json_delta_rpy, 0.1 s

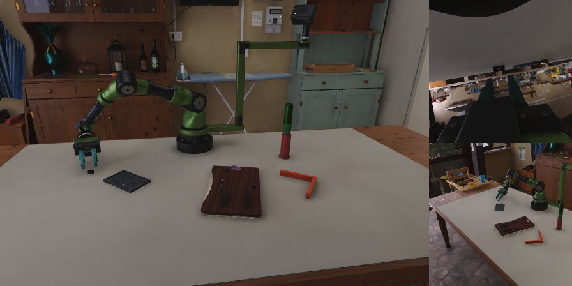R 204 -419 39, 88 22 -42, -24 97 0, 33. Camera 1257 -93 507, -92 14 -36, 15 99 0

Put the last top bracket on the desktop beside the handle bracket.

{"arm": {"position": {"x": 0.4, "y": -0.6, "z": -0.1}, "rotation": {"roll": -0.5, "pitch": 1.4, "yaw": 3.7}}}
